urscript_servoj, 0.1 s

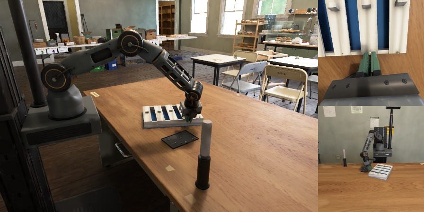R joints 18 61 74 34 52 -122, 609 -96 53, 12 42 -90, 98 -18 5, 6. Torso joints 510. Base. Camera 103 -921 514, 36 85 -38, 92 -39 -2
servoj([0.3197, 1.0670, 1.2853, 0.5918, 0.9029, -2.1206])
rq_move(239)
set_torso([0.510])
set_base([0.000, 0.000, 0.0000])

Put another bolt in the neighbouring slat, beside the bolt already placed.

servoj([0.3211, 1.0658, 1.2909, 0.5936, 0.8999, -2.1247])
rq_move(255)
set_base([0.000, 0.000, 0.0001])
